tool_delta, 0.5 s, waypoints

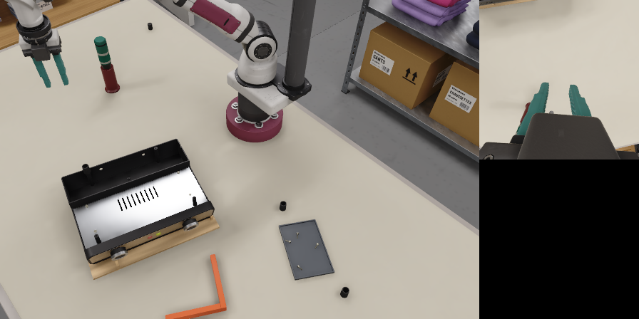R -444 725 870, -2 100 7, -97 0 -24, 30. Camera 970, 1 76 65, 100 -1 0

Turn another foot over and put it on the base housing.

R309480497499522567500
